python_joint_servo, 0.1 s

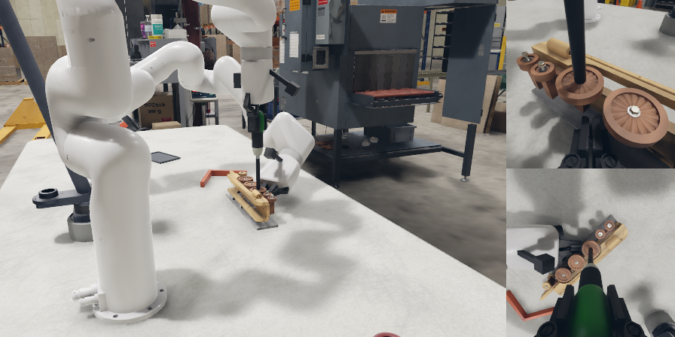R joints 26 -3 13 117 0 67 85, 415 -42 1008, 0 -1 -100, -71 -70 1, 34. L joints -9 62 39 88 21 76 -131, 443 -11 790, -72 -55 -41, -61 80 0, 3. Camera 37 -1019 1201, 34 90 -29, 94 -35 -1
right.servo_j([0.462, -0.049, 0.220, 2.035, 0.000, 1.162, 1.476])
right.gripper.move(0.034)
left.servo_j([-0.153, 1.082, 0.680, 1.544, 0.362, 1.327, -2.280])
left.gripper.move(0.003)

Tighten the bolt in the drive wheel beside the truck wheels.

right.servo_j([0.462, -0.045, 0.220, 2.049, 0.000, 1.152, 1.486])
right.gripper.move(0.000)
left.servo_j([-0.152, 1.085, 0.675, 1.551, 0.359, 1.315, -2.285])
left.gripper.move(0.006)
